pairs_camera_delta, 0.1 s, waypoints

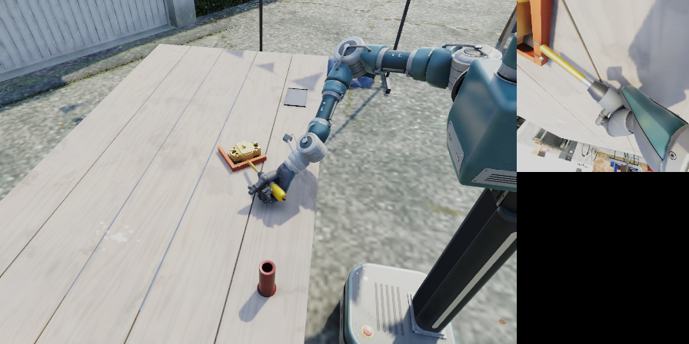R -24 56 997, -91 28 -29, 4 77 64, 0, tips 10 51 119, 19 38 118, 6 39 72, -10 40 71, -22 38 68. Base. Camera 1538, -1 -73 -69

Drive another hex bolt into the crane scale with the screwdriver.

position x=-1 y=+0 z=+0 rotation rx=-0.4 ry=-0.1 rz=+0.5 grip=+1 thumb thumb_x=+9 thumb_y=+22 thumb_z=-11 index index_x=+2 index_y=-11 index_z=-8 middle middle_x=+0 middle_y=+1 middle_z=-3 ring ring_x=+0 ring_y=+0 ring_z=-4 little little_x=+2 little_y=+1 little_z=-9 | base forward=+0 left=+0 turn_left=+0.0
